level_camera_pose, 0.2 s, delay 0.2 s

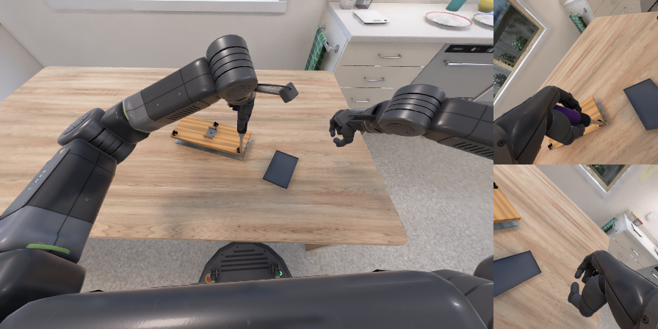R 273 397 343, 0 100 -1, -6 1 100, 1, tips 17 35 106, 18 59 107, 6 43 74, -10 40 66, -21 39 60. L -9 345 368, -12 99 -1, -21 -4 -98, 23, tips 14 -27 124, 23 -64 125, 6 -66 125, -11 -43 56, -22 -42 51. Base. Head -3 53. Camera 559, 0 85 53, 100 0 0
R568599336500600499494501600001t500500500i500500500m500500500r500500500l500500500 L498586342488599499479496402023t500500500i500500500m500500500r500500500l500500500 B500500500 E500500

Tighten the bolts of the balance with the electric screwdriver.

Rm500500499 L498588342489599499479496402008t500478493i498511496m500511495r500501499
